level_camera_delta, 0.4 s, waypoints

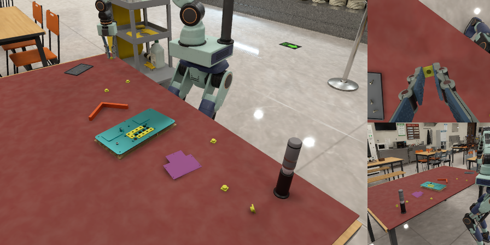R -435 593 1598, 0 100 0, 100 0 -7, 18. Base. Camera 671, 0 56 83, 100 1 0

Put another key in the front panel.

R553501367500480500494
